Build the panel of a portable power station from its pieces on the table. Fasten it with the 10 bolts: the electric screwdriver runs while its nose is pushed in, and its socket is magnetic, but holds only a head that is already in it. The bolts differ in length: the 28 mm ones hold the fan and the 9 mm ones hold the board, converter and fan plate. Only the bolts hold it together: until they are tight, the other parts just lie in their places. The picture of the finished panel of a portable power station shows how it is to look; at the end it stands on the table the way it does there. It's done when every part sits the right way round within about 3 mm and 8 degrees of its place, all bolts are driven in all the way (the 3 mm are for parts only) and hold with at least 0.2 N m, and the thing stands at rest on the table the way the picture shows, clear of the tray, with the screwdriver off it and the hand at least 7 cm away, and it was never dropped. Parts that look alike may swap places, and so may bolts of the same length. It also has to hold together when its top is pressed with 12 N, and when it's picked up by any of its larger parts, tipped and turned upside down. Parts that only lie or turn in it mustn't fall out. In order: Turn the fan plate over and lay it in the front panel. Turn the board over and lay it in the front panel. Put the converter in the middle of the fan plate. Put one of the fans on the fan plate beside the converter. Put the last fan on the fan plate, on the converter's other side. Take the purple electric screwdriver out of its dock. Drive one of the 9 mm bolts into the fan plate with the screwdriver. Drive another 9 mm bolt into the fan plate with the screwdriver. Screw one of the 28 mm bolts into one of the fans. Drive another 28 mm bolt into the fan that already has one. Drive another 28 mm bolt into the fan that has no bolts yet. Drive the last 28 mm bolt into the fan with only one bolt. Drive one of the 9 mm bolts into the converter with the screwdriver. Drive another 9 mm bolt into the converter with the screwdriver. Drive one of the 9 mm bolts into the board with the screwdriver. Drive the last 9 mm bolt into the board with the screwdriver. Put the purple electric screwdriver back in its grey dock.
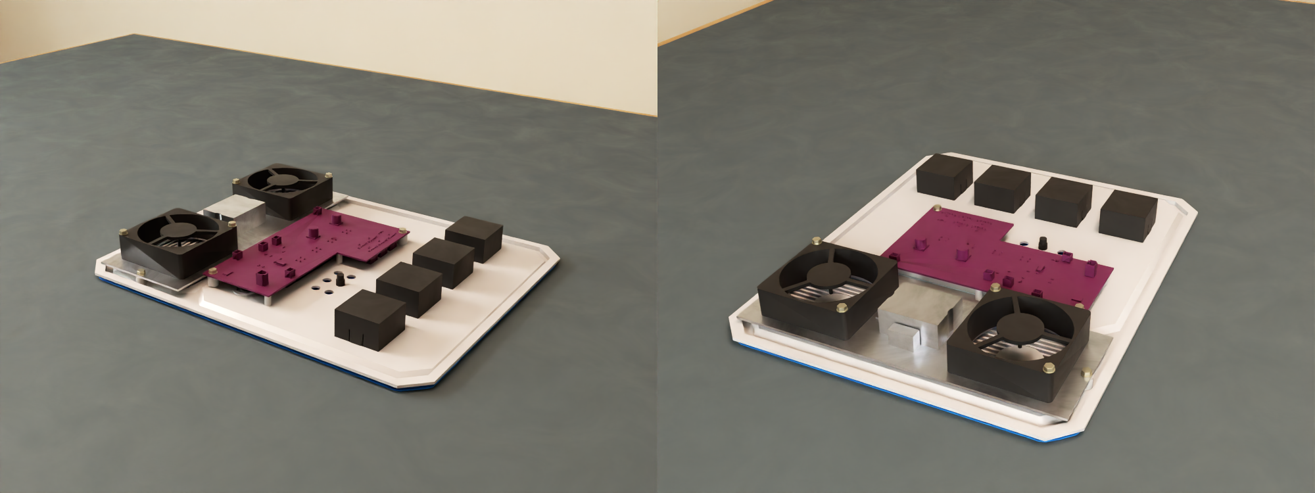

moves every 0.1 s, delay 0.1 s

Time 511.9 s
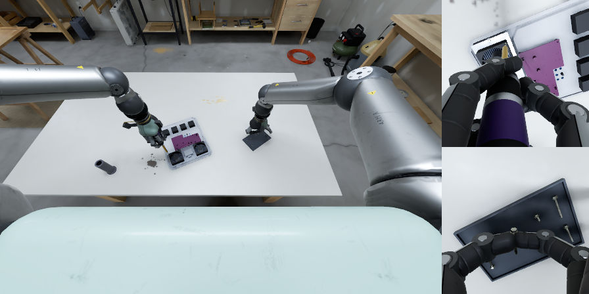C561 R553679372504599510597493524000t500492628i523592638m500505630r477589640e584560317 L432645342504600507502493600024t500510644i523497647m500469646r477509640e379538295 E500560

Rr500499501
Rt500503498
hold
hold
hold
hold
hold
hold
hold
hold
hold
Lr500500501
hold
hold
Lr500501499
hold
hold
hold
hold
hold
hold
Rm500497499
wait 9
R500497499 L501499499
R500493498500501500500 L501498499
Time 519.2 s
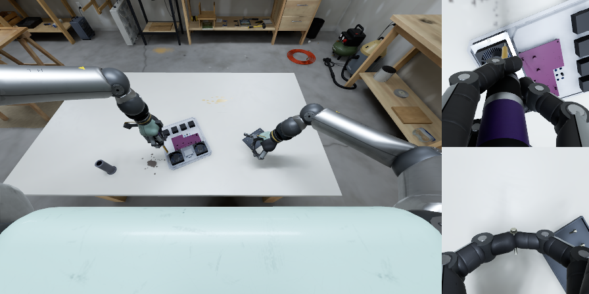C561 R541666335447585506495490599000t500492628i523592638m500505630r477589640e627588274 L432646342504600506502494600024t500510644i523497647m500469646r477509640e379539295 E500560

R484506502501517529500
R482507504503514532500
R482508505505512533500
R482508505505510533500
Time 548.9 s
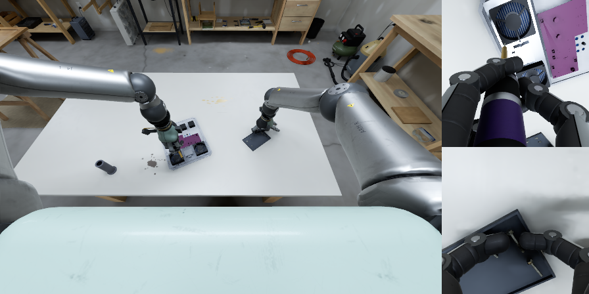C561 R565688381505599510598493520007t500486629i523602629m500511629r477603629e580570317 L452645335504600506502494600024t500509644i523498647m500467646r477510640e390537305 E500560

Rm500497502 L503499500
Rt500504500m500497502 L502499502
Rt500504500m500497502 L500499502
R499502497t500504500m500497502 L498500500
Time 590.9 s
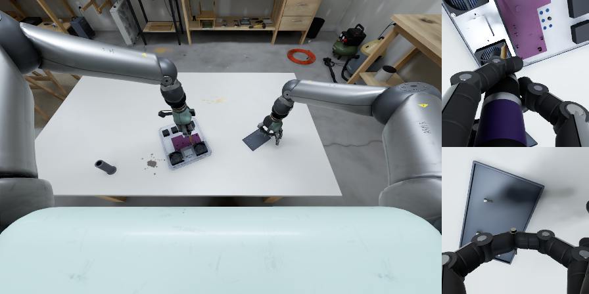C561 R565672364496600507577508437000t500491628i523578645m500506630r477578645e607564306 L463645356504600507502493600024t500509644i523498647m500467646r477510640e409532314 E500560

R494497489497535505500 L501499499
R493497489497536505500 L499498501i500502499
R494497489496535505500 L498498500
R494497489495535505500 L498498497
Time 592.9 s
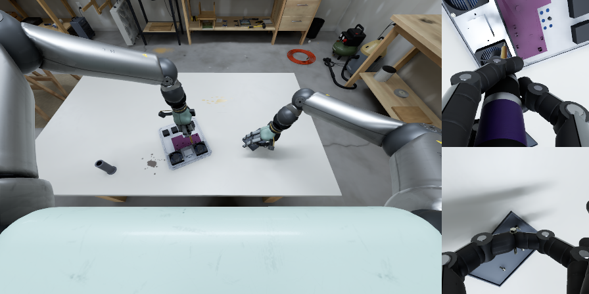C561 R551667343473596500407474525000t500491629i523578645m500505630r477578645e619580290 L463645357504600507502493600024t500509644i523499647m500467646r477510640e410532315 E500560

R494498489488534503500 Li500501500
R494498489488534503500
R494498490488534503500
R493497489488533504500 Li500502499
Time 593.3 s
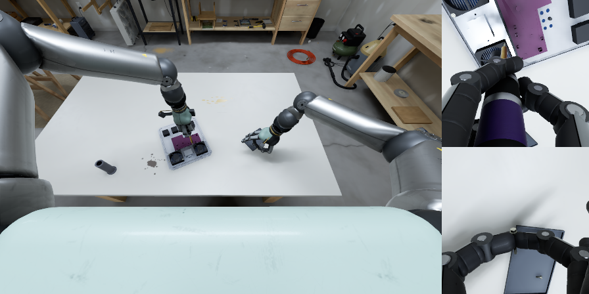C561 R548666339468595498434479572000t500491629i523578645m500505630r477578645e620583287 L463645357504600507502493600024t500509644i523498647m500467646r477510640e409532315 E500560

R491497490489533507500
R489499492490532510500e510506484
R487501495492529515500
R486502497494527519500
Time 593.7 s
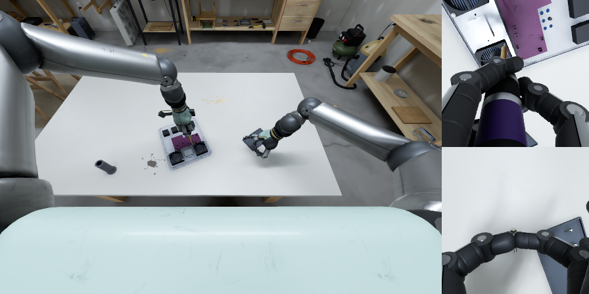C561 R544665335456590502478488597000t500491629i523578645m500505630r477578645e625586279 L463645357504600507502493600024t500509644i523499647m500467646r477510640e409532315 E500560

R484503499497523524500
R482504502500519528500
R482505504502516530500
R481506505504513532500
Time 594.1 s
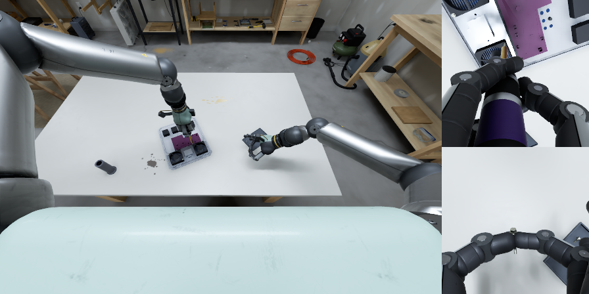C561 R536667337429569517515492598000t500491629i523577645m500505630r477578645e629593265 L463645357504600507502493600024t500509644i523499647m500467646r477510640e409532315 E500560

R480507506504511533500
R479509506504510533500
R479508507505507529500t500504498m500492494
R479507507506504525500
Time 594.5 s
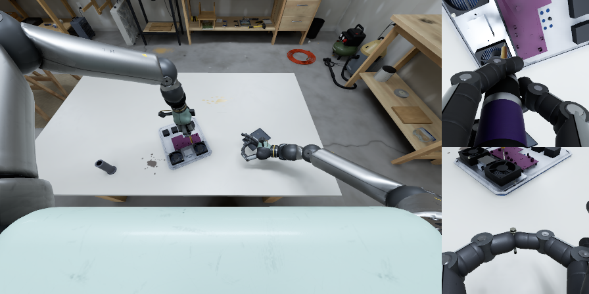C561 R527669340409528532533499594000t500491629i523577645m500505630r477578645e620608258 L463645357504600507502493600024t500509644i523499647m500467646r477510640e409532315 E500560

R482505506505502518500
R487503503503501511500t500505497m500494497
R493501501502501505500
hold
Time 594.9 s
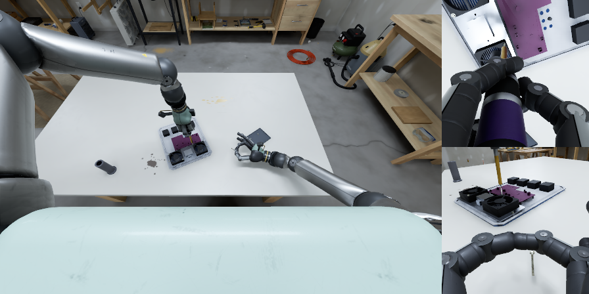C561 R520671342407504535535501593000t500492628i523577645m500504629r477578645e611616258 L463645357504600507502493600024t500509644i523499647m500467646r477510640e410532315 E500560

hold
Rt500504498m500494497
hold
hold
L499498499
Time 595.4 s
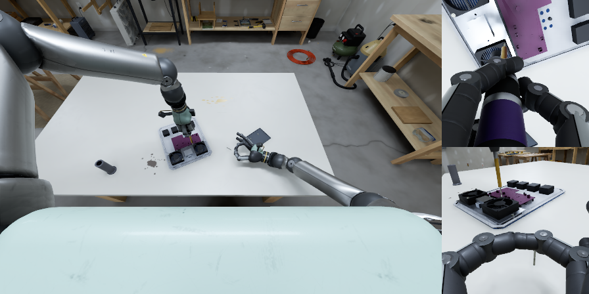C561 R520671343407503536536500593000t500493628i523578645m500504629r477578645e611616258 L463645357504600507502493600024t500509644i523499647m500467646r477510640e409532315 E500560

L500494499
L499491499
L498489499
L497491499
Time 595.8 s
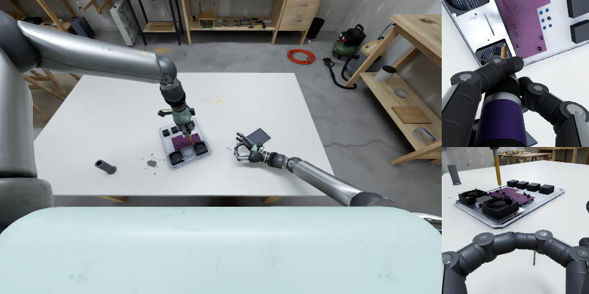C561 R520671342407504536536501593000t500493628i523578645m500504629r477578645e611616258 L463643357504600507502493600024t500509644i523499647m500467646r477510640e409531314 E500560

hold
L500498499
hold
hold
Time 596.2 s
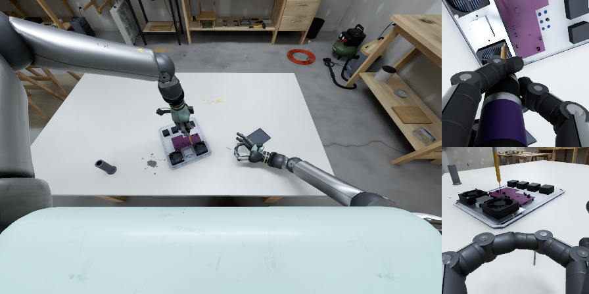C561 R520671342407504536536501593000t500493628i523577645m500504629r477578645e611616258 L462642357504600507502493600024t500509644i523499647m500467646r477510640e408530314 E500560

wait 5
Li500501500
hold
hold
Li500502499
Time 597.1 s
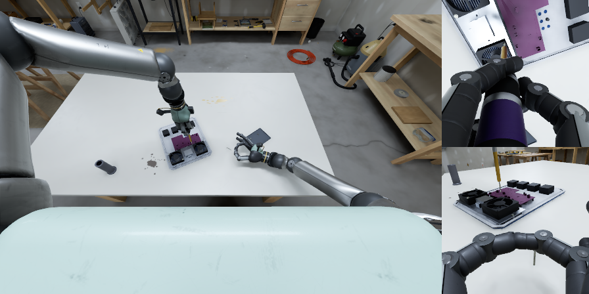C561 R520671342407504536536500593000t500493628i523578645m500504629r477578645e611616258 L462642357504600507502493600024t500509644i523498647m500467646r477510640e408530314 E500560

hold
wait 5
L501500499
L503503498
L503504498
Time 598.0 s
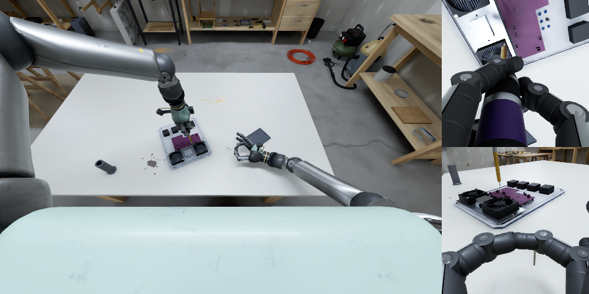C561 R520671342407504536536500593000t500493628i523578645m500504629r477578645e611616258 L463643357504600507502493600024t500509644i523499647m500467646r477510640e409531314 E500560

L501504499
L499503499
hold
L499499498
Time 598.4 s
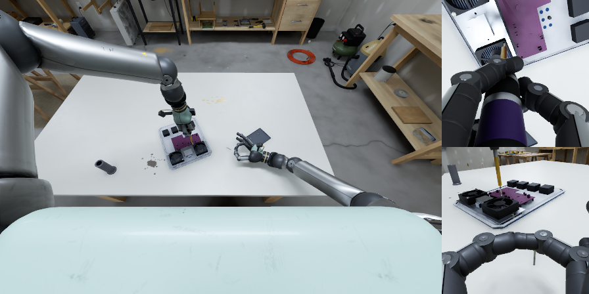C561 R520671342407504536536501593000t500493628i523577645m500504629r477578645e611616258 L463645357504600507502493600024t500509644i523499647m500467646r477510640e409532314 E500560

L500499497
L501499498
L501498501
L500498502
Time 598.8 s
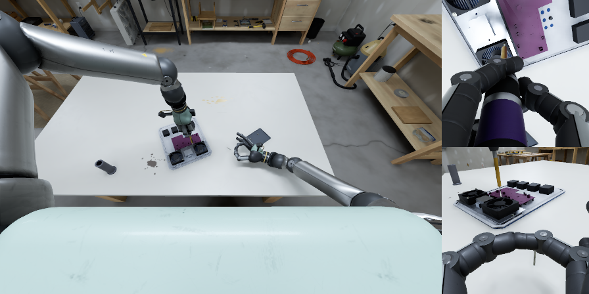C561 R520671342407504536536500593000t500493628i523578645m500504629r477578645e611616258 L464645356504600507502493600024t500509644i523499647m500467646r477510640e410532315 E500560

L498499500
hold
L498499497
L499498496
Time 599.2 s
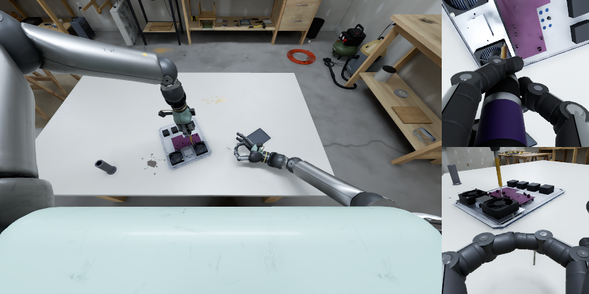C561 R520671342407504536536501593000t500493628i523578645m500504629r477578645e611616258 L463645357504600507502493600024t500509644i523499647m500467646r477510640e409532315 E500560

L501498497
L502498500
L501499502
L499499502
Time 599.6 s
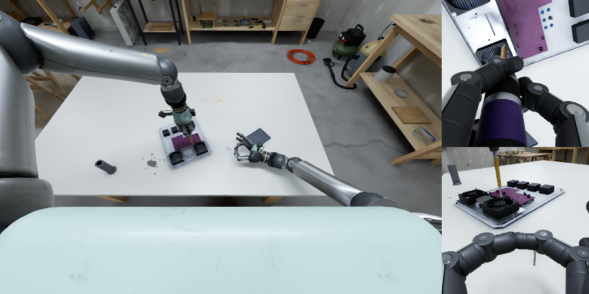C561 R520671342407504536536500593000t500493628i523578645m500504629r477578645e611616258 L464645357504600507502493600024t500509644i523499647m500467646r477510640e410532315 E500560

L497499500
L497498497
L499498495
L502499496
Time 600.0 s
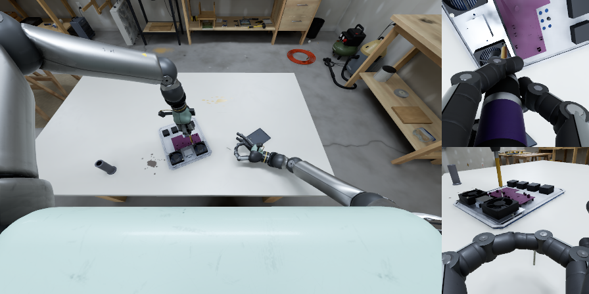C561 R520671342407504536536500593000t500493628i523578645m500504629r477578645e611616258 L463645357504600507502493600024t500509644i523499647m500467646r477510640e409532314 E500560

L503498499
L501498502
L499499503
L498499500
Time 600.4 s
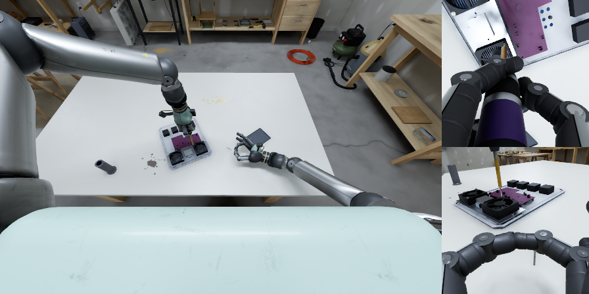C561 R520671342407504536536501593000t500493628i523578645m500504629r477578645e611616258 L464645357504600507502493600024t500509644i523499647m500467646r477510640e410533315 E500560

L498499497
L499500497
hold
hold
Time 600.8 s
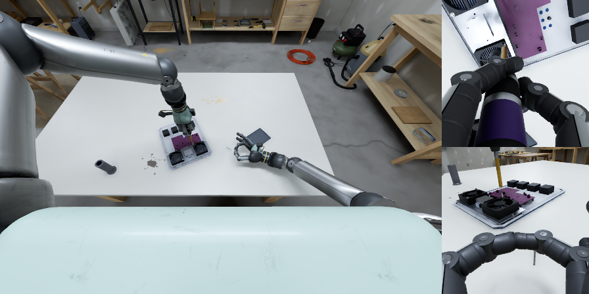C561 R520671342407504536536500593000t500493628i523577645m500504629r477578645e611616258 L463645357504600507502493600024t500509644i523499647m500467646r477510640e409533315 E500560

hold
hold
hold
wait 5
L499498498
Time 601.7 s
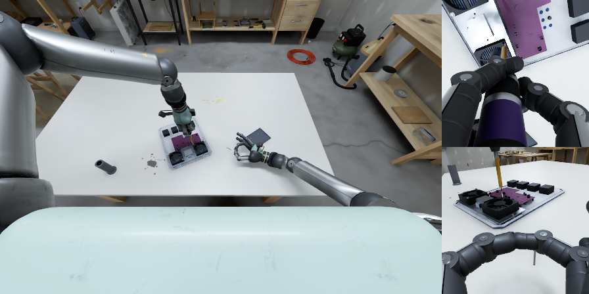C561 R520671343407504536536500593000t500493628i523577645m500504629r477578645e611616258 L463645357504600507502493600024t500509644i523499647m500467646r477510640e409533315 E500560

L499496498
hold
hold
L501498500
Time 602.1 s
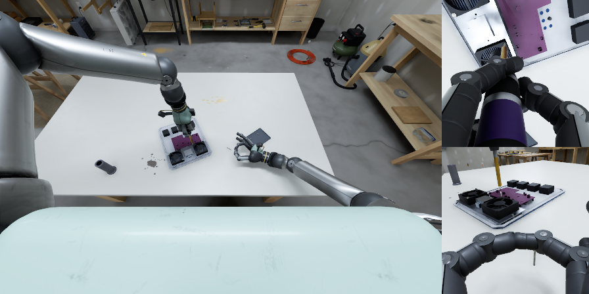C561 R520671342407504536536501593000t500493628i523578645m500504629r477578645e611616258 L463645357504600507502493600024t500509644i523499647m500467646r477510640e409532314 E500560

hold
L499498498
hold
L500499498
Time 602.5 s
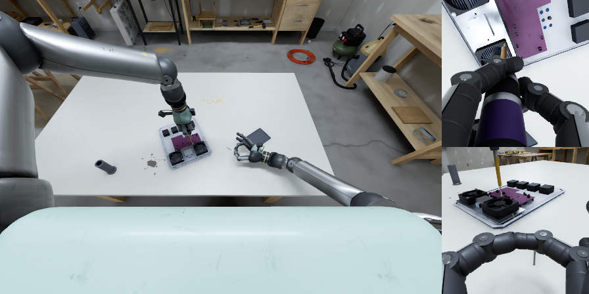C561 R520671342407504536536501593000t500493628i523578645m500504629r477578645e611616258 L463645356504600507502493600024t500509644i523499647m500467646r477510640e409532314 E500560

L501499500
L499498500
hold
L500499497
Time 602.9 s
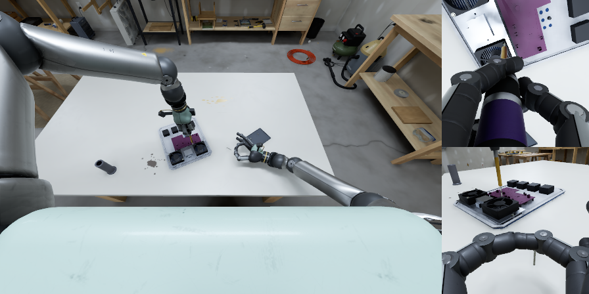C561 R520671342407504536536501593000t500493628i523578645m500504629r477578645e611616258 L463645357504600507502493600024t500509644i523499647m500467646r477510640e409532314 E500560

hold
L500499500
L499498501
L498498498
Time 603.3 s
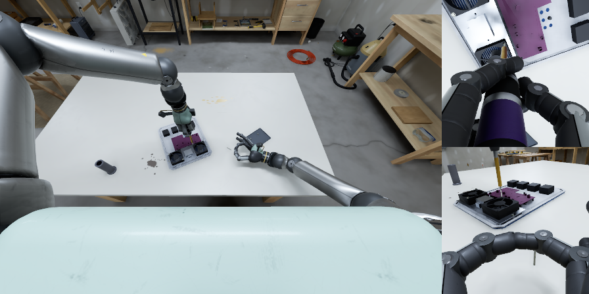C561 R520671342407504536536501593000t500493628i523578645m500504629r477578645e611616258 L463645357504600507502493600024t500509644i523499647m500467646r477510640e409532315 E500560

L499498497
L501498499
L502499500
L499499500
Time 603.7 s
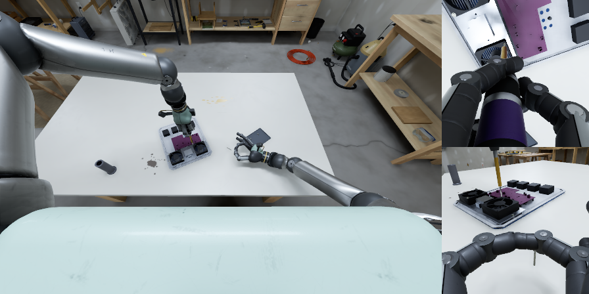C561 R520671342407504536536500593000t500493628i523577645m500504629r477578645e611616258 L464645357504600507502493600024t500509644i523499647m500467646r477510640e409533315 E500560

L498499498
L501499497
L502499498
L499498501e506498502
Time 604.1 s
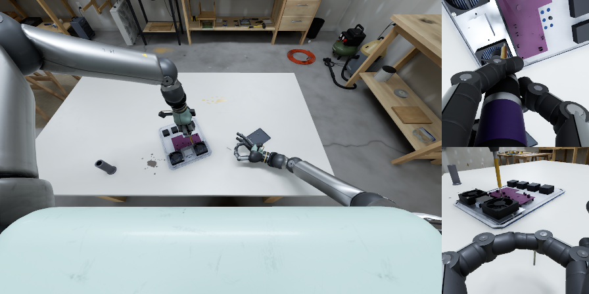C561 R520671342407504536536500593000t500493628i523577645m500504629r477578645e611616258 L464645356504600507502493600024t500509644i523499647m500467646r477510640e410533315 E500560

hold
L499499497
hold
L500499500
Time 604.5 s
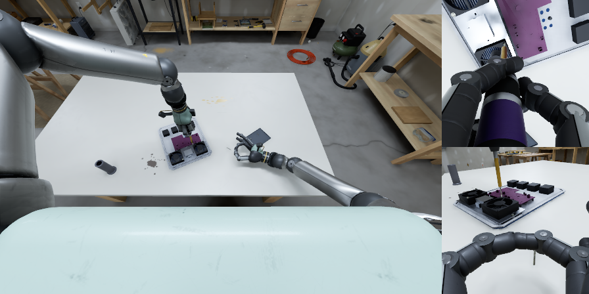C561 R520671342407504536536501593000t500493628i523577645m500504629r477578645e611616258 L463645356504600507502493600024t500509644i523499647m500467646r477510640e410532315 E500560

L501499502
L500499499
hold
L499499497
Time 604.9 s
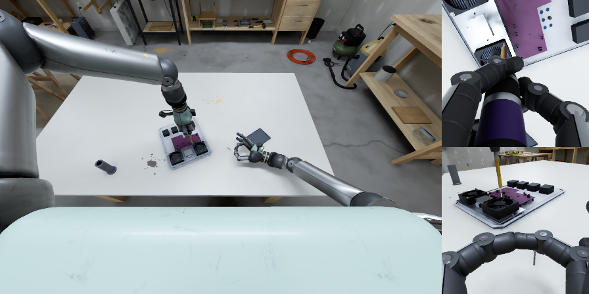C561 R520671342407504536536501593000t500493628i523578645m500504629r477578645e611616258 L463646357504600507502493600024t500509644i523499647m500467646r477510640e410532315 E500560

L499499498
hold
hold
hold
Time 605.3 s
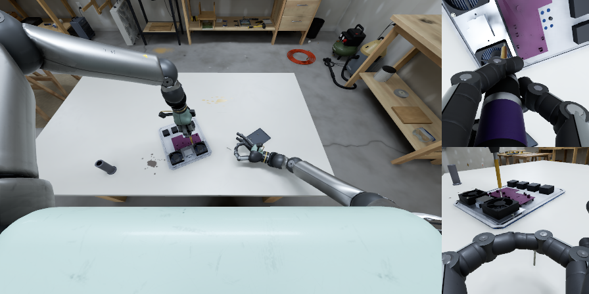C561 R520671342407504536536501593000t500493628i523578645m500504629r477578645e611616258 L463646356504600507502493600024t500509644i523499647m500467646r477510640e410532315 E500560

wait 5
L500500499
L500504499
L499508498
L499511499
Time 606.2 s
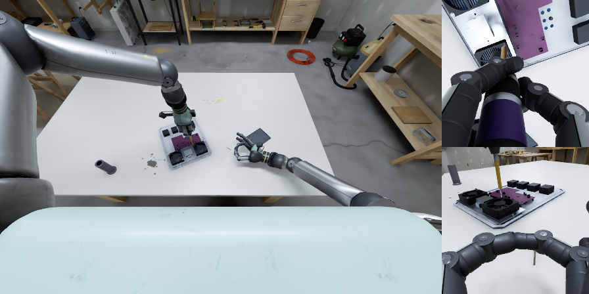C561 R520671342407504536536500593000t500493628i523578645m500504629r477578645e611616258 L463648356504600507502493600024t500509644i523499647m500467646r477510640e410534315 E500560

L500510499e501515503
L500508499
L499505499e500511502
Lt500483492
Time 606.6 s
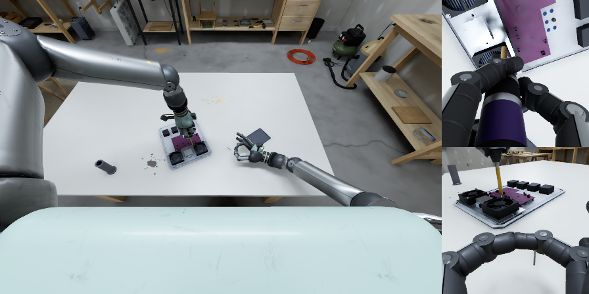C561 R520671343407504536536500593000t500493628i523578645m500504629r477578645e611616258 L463651357504600507502493600024t500509644i523499647m500467646r477510640e410538316 E500560

L499503499
L500503499500500500500
hold
hold
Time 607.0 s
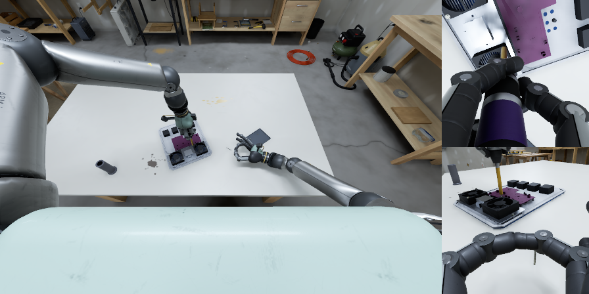C561 R520672343407504536536501593000t500493628i523577645m500504629r477578645e611616259 L463652357503600506502494600024t500509644i523499647m500467646r477510640e410539316 E500560

hold
hold
hold
L499503499
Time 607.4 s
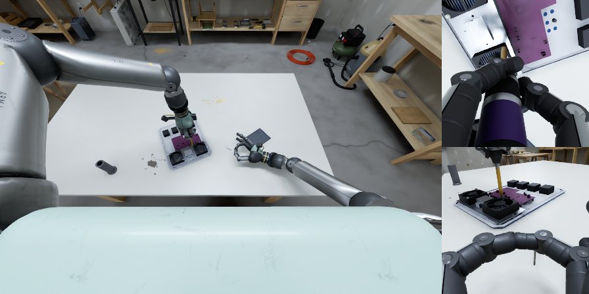C561 R520672343407504536536500593000t500493628i523578645m500504629r477578645e611616259 L463652357503600506502494600024t500509644i523499647m500467646r477510640e410539316 E500560

hold
hold
hold
Lt500483491
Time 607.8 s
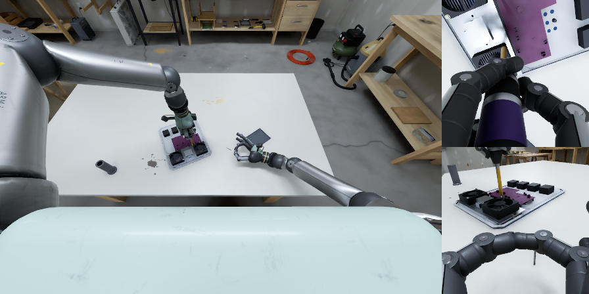C561 R520672343407504536536500593000t500493628i523577645m500504629r477578645e611616259 L463653357503600506502494600024t500509644i523499647m500467646r477510640e410539316 E500560

hold
L499503498
hold
hold
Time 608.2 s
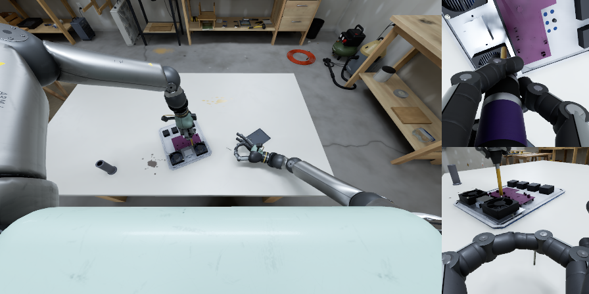C561 R520672343407504536536500593000t500493628i523577645m500504629r477578645e611616259 L463653357503600506502494600024t500509644i523499647m500467646r477510640e410540316 E500560

hold
L500503498
hold
hold
